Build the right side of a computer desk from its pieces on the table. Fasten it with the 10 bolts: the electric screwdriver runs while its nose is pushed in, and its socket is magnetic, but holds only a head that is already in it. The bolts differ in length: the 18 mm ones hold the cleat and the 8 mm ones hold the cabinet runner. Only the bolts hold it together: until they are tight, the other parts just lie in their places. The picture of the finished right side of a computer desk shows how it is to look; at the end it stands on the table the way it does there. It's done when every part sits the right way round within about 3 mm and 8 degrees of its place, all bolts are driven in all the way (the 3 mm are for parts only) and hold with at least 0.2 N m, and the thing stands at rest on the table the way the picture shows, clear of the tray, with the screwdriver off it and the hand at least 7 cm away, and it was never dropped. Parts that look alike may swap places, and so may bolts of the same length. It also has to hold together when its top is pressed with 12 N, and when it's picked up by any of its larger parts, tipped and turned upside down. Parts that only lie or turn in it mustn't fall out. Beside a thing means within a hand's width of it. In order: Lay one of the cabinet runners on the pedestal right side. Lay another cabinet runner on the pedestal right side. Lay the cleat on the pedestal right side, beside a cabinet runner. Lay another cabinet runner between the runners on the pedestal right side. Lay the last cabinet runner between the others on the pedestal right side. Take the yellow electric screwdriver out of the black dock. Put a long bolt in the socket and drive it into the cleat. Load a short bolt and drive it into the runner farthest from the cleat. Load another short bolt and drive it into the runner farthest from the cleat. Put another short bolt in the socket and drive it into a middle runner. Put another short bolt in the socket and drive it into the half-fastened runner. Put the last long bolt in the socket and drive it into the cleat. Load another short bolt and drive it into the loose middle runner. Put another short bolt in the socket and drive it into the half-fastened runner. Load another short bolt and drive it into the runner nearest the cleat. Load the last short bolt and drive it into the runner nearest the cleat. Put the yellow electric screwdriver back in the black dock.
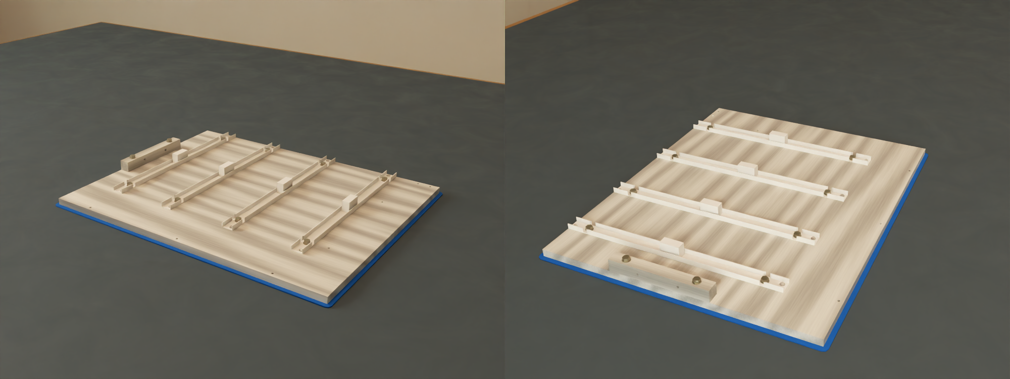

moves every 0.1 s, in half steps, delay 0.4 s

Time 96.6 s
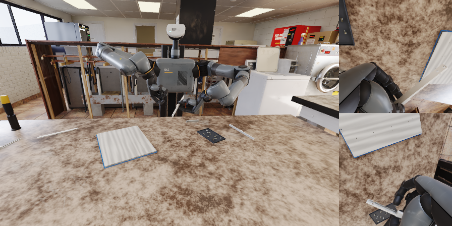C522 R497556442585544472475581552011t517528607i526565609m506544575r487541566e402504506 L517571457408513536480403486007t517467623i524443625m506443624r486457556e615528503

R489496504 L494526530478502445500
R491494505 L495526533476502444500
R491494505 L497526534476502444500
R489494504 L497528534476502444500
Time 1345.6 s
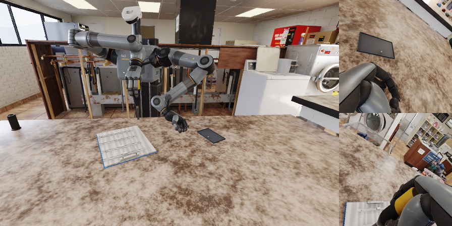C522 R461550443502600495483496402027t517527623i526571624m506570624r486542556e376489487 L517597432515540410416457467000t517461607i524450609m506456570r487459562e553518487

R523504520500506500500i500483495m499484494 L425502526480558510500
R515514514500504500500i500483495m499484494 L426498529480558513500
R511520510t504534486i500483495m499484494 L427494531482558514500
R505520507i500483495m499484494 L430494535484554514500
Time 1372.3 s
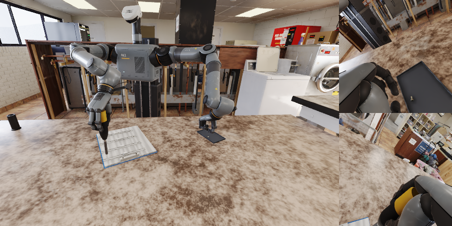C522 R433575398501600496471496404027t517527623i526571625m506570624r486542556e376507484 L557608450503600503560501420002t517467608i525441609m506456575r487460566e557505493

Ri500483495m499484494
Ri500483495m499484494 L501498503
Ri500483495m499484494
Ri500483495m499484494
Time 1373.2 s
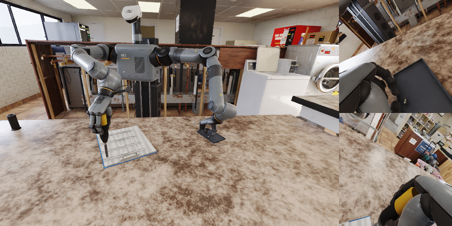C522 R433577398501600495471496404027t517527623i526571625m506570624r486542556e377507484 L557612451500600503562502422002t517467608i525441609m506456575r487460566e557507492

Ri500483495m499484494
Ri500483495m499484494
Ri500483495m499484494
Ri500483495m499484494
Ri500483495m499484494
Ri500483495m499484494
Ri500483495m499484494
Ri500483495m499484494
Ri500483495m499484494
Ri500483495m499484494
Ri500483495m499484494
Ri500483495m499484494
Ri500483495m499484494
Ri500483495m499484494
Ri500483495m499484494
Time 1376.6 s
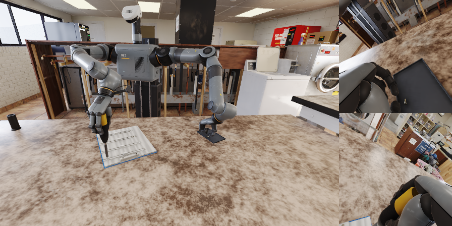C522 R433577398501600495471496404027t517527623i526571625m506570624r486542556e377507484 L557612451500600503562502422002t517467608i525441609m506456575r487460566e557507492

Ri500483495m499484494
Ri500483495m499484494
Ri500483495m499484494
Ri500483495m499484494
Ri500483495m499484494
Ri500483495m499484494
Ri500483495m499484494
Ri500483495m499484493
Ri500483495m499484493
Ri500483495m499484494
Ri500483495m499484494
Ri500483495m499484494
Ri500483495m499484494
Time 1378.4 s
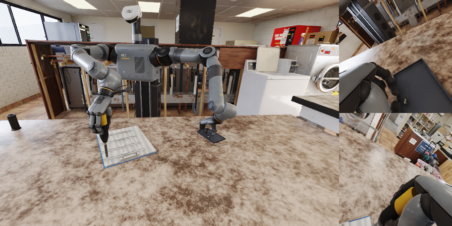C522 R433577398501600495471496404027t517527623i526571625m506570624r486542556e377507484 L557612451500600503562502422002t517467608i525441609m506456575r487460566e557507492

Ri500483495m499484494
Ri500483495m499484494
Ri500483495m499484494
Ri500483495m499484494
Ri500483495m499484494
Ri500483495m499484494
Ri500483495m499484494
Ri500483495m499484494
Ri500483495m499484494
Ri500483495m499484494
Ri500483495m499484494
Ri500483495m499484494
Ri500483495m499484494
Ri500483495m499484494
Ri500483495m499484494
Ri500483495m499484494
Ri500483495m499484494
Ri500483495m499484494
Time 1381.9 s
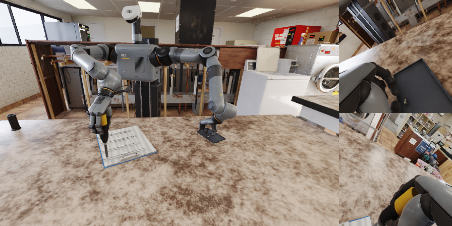C522 R433578398501600495471496404027t517527623i526571625m506570624r486542556e377508484 L557612451500600503562502422002t517467608i525441609m506456575r487460566e557507492

R499500502i500483495m499484494
R497500501i500483495m499484494
R499502502i500483495m499484494
R500502500i500483495m499484494
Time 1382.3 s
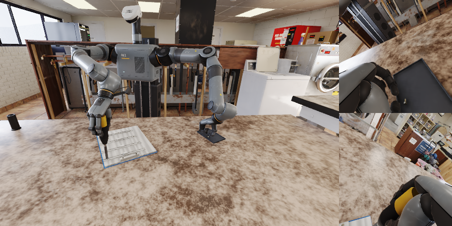C522 R432579398501600495471496404027t517527623i526571625m506570624r486542556e377508484 L557612451500600503562502422002t517467608i525441609m506456575r487460566e557507492

R500502500i500483495m499484494
R500502500i500483495m499484494
Ri500483495m499484493
R500498500t505533486i500483495m499484494
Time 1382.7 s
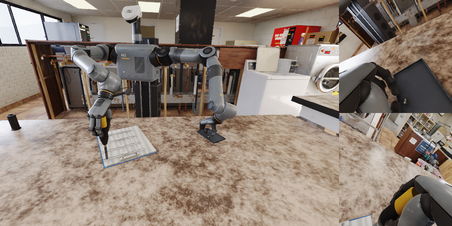C522 R432580398501600495471496404027t517527623i526571625m506570624r486542556e377509484 L557612451500600503562502422002t517467608i525441609m506456575r487460566e557507492

Ri500483495m499484494
R500498500i500483495m499484494
Ri500483495m499484494
Ri500482495m499484494
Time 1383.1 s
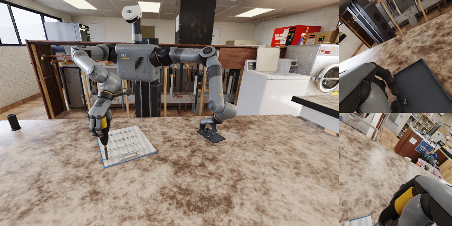C522 R432580398501600495471496405027t517527623i526571625m506570624r486542556e377509484 L557612452500600503562502422002t517467608i525441609m506456575r487460566e557507492

Ri500482495m499484494
Ri500482495m499484494
Ri500482495m499484494
Ri500482495m499484494
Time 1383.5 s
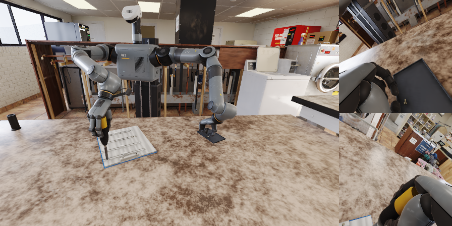C522 R432580398501600495471496404027t518527623i526571625m506570624r486542556e377509484 L557612451500600503562502422002t517467608i525441609m506456575r487460566e557507492

Ri500482495m499484494
Ri500482495m499484494
Rt504533487i500482495m499484494
Ri500482495m499484494
Ri500482495m499484494
Ri500482495m499484494
Ri500482495m499484494
Ri500482495m499484494
Ri500482495m499484494
Rt503533487i500482495m499484494
Ri500482495m499484494
Ri500483495m499484494
Ri500483495m499484494
Ri500483495m499484494
Ri500483495m499484494
Ri500483495m499484493
Ri500483495m499484493
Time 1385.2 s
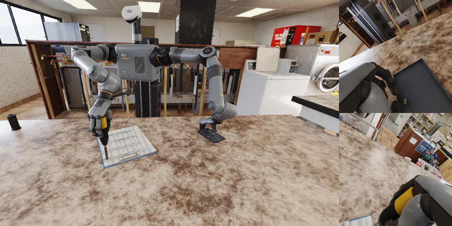C522 R432580398501600495471496404027t517527623i526571625m506570624r486542556e377509484 L557612451500600503562502422002t517467608i525441609m506456575r487460566e557507492

Ri500483495m499484493
Ri500483495m499484494
Rt505533487i500483495m499484494
Ri500483495m499484494
Ri500483495m499484493
Ri500483495m499484494
Ri500483495m499484494
Ri500483495m499484494
Ri500483495m499484494
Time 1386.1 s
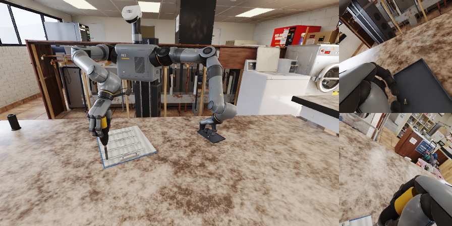C522 R432580398501600495471496404027t517527623i526571625m506570624r486542556e377509484 L557612451500600503562502422002t517467608i525441609m506456575r487460566e557507492

R502498501i500483495m499484494
Ri500483495m499484494
R504498500i500483495m499484494
Ri500483495m499484494
R499498502i500483495m499484494
R491500505i500483495m499484494
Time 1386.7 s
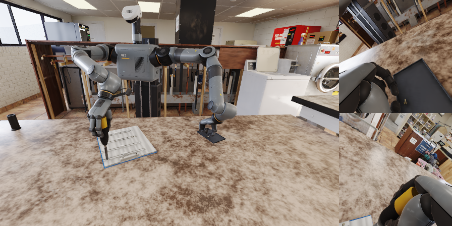C522 R432580398501600495471496404027t517527623i526571625m506570624r486542556e377509484 L557612451500600503562502422002t517467608i525441609m506456575r487460566e557507492

R495500502i500483495m499484494
R501500494i500483495m499484494
R504500497i500483495m499484494
R501500507i500483495m499484494
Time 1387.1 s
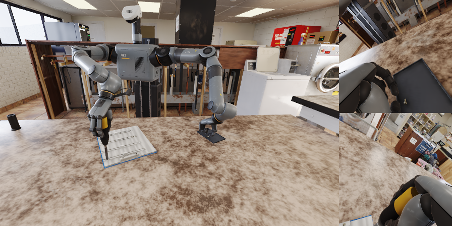C522 R432580398501600495471496404027t517527623i526571624m506570624r486542556e377509484 L557612451500600503562502422002t517467608i525441609m506456575r487460566e557507492

R496500503i500483495m499484494
R495500496i500483495m499484494
R499498497i500483495m499484494
R507498503i500483496m499484494
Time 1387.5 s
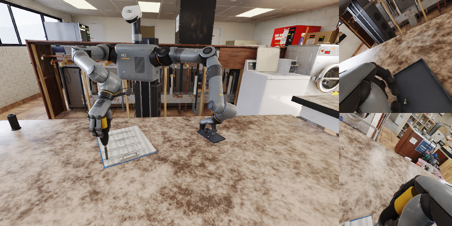C522 R433580398501600496471496404027t517527623i526571624m506570624r486542556e378509484 L557612451500600503562502422002t517467608i525441609m506456575r487460566e557507492

R503500504i500483496m499484494
R496500500i500483495m499484494
R496500498i500482495m499484494
R505500498i500482495m499484494
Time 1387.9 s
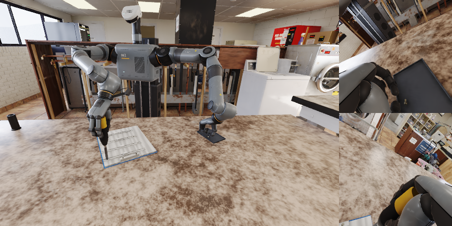C522 R433580398501600496471496405027t517527623i526571625m506570624r486542556e378509484 L557612451500600503562502422002t517467608i525441609m506456575r487460566e557507492

R504500502i500483495m499484494
R495502506i500483495m499484494
R494502504i500483495m499484494
R498502499t504533487i500483495m499484494
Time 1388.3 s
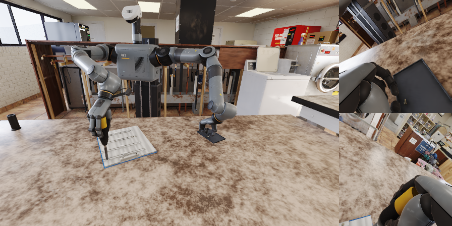C522 R433580398501600495471496404027t517527623i526571625m506570624r486542556e378509484 L557612452500600503562502422002t517467608i525441609m506456575r487460566e557507492

Ri500483495m499484494
R501502498i500483495m499484494
Ri500483495m499484494
Ri500483495m499484494
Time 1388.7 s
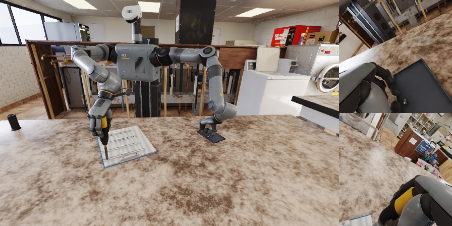C522 R432580398501600495471495405027t517527623i526571625m506570624r486542556e377509484 L557612452500600503562502422002t517467608i525441609m506456575r487460566e557507492

R500502500i500483495m499484494
Ri500483495m499484494
Ri500483495m499484494
Ri500483495m499484494
Ri500483495m499484494
Ri500483495m499484494
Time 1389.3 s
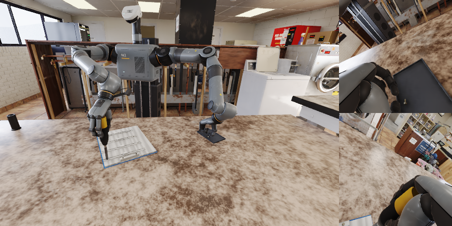C522 R432580398501600495471496405027t517527623i526571624m506570624r486542556e377509484 L557612452500600503562502422002t517467608i525441609m506456575r487460566e557507492

Ri500483495m499484494
Ri500483495m499484494
Ri500483495m499484494
Ri500483495m499484494
Ri500483495m499484494
Ri500483495m499484494
Ri500483496m499484494
Ri500483496m499484494
Rt503533487i500483495m499484494
Ri500482495m499484494
Ri500482495m499484494
Ri500483495m499484494
Rt505533487i500483495m499484494
Ri500483495m499484494
Ri500483496m499484494
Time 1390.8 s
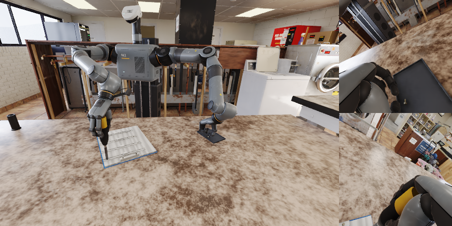C522 R432580398501600495471496405027t516527623i526571625m506570624r486542556e377509484 L557612452500600503562502422002t517467608i525441609m506456575r487460566e557507492

Ri500483496m499484494
Ri500483495m499484494
Ri500483495m499484494
Ri500483495m499484494
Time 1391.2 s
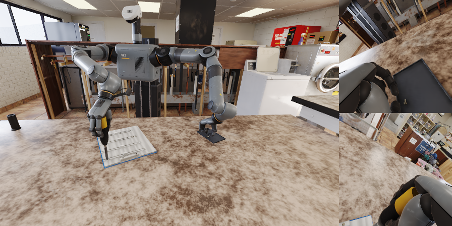C522 R432580398501600495471496405027t516527623i526571624m506570624r486542556e377509484 L557612452500600503562502422002t517467608i525441609m506456575r487460566e557507492

Ri500483495m499484494
Ri500483495m499484494
Ri500483495m499484494
Ri500483495m499484494
Ri500483495m499484494
R500500500i500483495m499484494
R499498502i500483495m499484494
Ri500483495m499484494
R500498500i500483495m499484494
Ri500483496m499484494
R501500498i500483495m499484493
R500502500i500483495m499484494
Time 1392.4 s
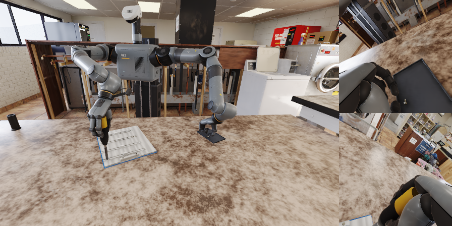C522 R432580398501600495471496404027t517527623i526571624m506570624r486542556e377509484 L557612451500600503562502422002t517467608i525441609m506456575r487460566e557507492

R501504503i500483495m499484494
R499506502i500483495m499484494
Ri500483495m499484494
R498506499i500483495m499484494
R500498500i500483495m499484494
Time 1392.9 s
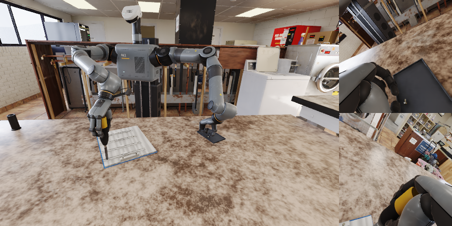C522 R432580398501600495471496405027t517527623i526571624m506570624r486542556e377509484 L557612452500600503562502422002t517467608i525441609m506456575r487460566e557507492

Ri500483495m499484494
Ri500483495m499484494
Ri500483495m499484494
Ri500483495m499484494
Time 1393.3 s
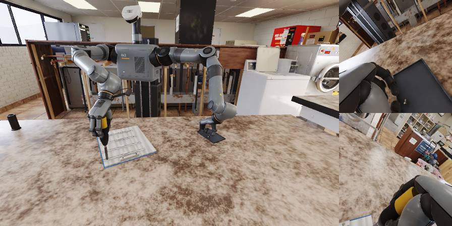C522 R432580398501600495471496405027t517527623i526571624m506570624r486542556e377509484 L557612452500600503562502422002t517467608i525441609m506456575r487460566e557507492

Ri500483495m499484494
Ri500483495m499484494
Ri500483495m499484494
Ri500483495m499484494
Ri500483495m499484494
Rt505533486i500483495m499484494
Ri500483495m499484494
Ri500483495m499484494
Ri500483495m499484494
Ri500483495m499484494
Ri500483495m499484494
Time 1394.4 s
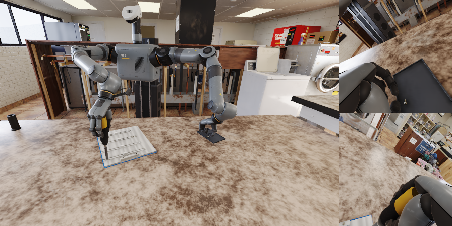C522 R432580398501600495471496404027t517527623i526571624m506570624r486542556e377509484 L557612452500600503562502422002t517467608i525441609m506456575r487460566e557507492

Ri500482495m499484494
Ri500482495m499484494
Ri500482495m499484494
Ri500482495m499484494
Ri500482495m499484494
Ri500482495m499484494
Rt504533487i500482495m499484494
Ri500482495m499484494
Ri500483495m499484494
Ri500483495m499484494
Ri500483495m499484494
Ri500482495m499484494
Ri500483495m499484494
Ri500483495m499484494
Ri500483495m499484494
Ri500483495m499484494
Ri500483495m499484494
Ri500483495m499484494
Ri500483496m499484494
Ri500483496m499484494
Ri500483495m499484494
Ri500482495m499484494
R502498501i500482495m499484494
R504498500i500483495m499484494
Ri500483495m499484494
R500500500i500483495m499484494
R494500504i500483495m499484494
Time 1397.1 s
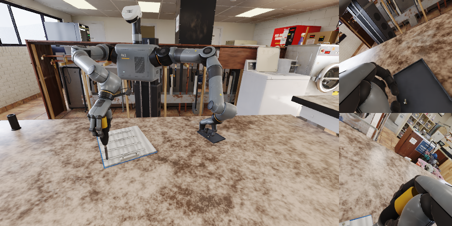C522 R432580398501600495471496405027t517527623i526571625m506570624r486542556e377509484 L557612452500600503562502422002t517467608i525441609m506456575r487460566e557507492

R493500501i500483495m499484494
R502500496i500483495m499484494
R505500498i500483495m499484494
R502500505i500483495m499484494
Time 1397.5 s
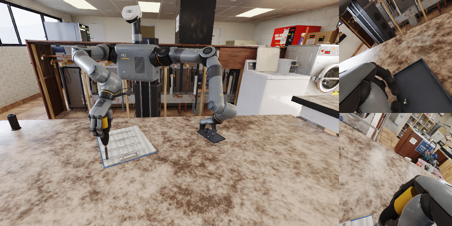C522 R433580398500600495471496404027t517527623i526571625m506570624r486542556e377509484 L557612451500600503562502422002t517467608i525441609m506456575r487460566e557507492

R498500504i500483495m499484494
R498500495i500483495m499484494
R500500496i500483495m499484494
R503502504i500483495m499484494
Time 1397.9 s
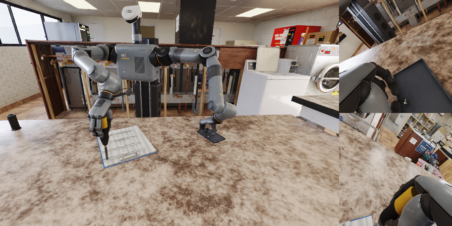C522 R433580398501600495471496404027t517527623i526571624m506570624r486542556e377509484 L557612451500600503562502422002t517467608i525441609m506456575r487460566e557507492

R500502504i500483495m499484494
R494502499i500483495m499484494
Ri500483495m499484494
R503504499i500483495m499484494
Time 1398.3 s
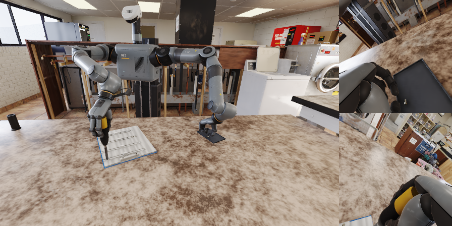C522 R433580398501600495471496404027t517527623i526571624m506570624r486542556e378509484 L557612452500600503562502422002t517467608i525441609m506456575r487460566e557507492

R504504502i500483496m499484494
R495502502i500483495m499484494
Ri500483495m499484494
R498500499i500482495m499484494
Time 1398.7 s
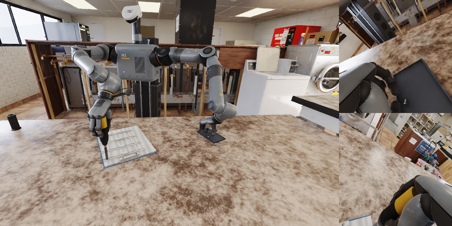C522 R432580398501600495471496404027t517527623i526571624m506570624r486542556e378509484 L557612452500600503562502422002t517467608i525441609m506456575r487460566e557507492

R503500499i500483496m499484494
Ri500483496m499484494
Ri500483495m499484494
Ri500482495m499484494
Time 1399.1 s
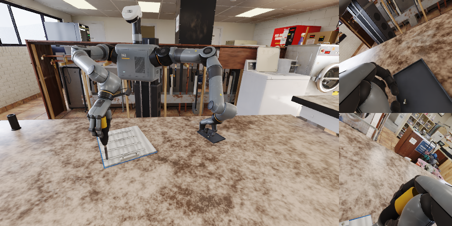C522 R432580398501600495471496404027t517527623i526571624m506570624r486542556e377509484 L557612452500600503562502422002t517467608i525441609m506456575r487460566e557507492

Ri500482495m499484494
Ri500483495m499484494
Ri500483495m499484494
Ri500483495m499484494
